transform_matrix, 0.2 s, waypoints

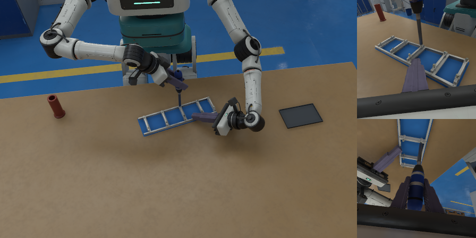R 384 123 917, -22 60 -77, -94 -34 0, 30. L 446 170 787, -45 -80 -40, -87 49 -1, 0. Base. Camera 1350 150 1920, -62 -3 -78, 1 100 -5
right matrix: 0.262 -0.940 -0.218 0.384 -0.727 -0.340 0.596 0.123 -0.635 0.003 -0.773 0.917; gripper: 0.030
left matrix: -0.196 -0.874 -0.445 0.446 -0.343 0.486 -0.804 0.170 0.919 -0.005 -0.395 0.787; gripper: 0.000
base: 0.000 0.000 0.000

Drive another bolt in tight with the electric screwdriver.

right matrix: 0.261 -0.940 -0.219 0.384 -0.727 -0.341 0.596 0.123 -0.635 0.004 -0.772 0.915; gripper: 0.000
left matrix: -0.195 -0.875 -0.443 0.445 -0.357 0.484 -0.799 0.171 0.914 0.002 -0.407 0.782
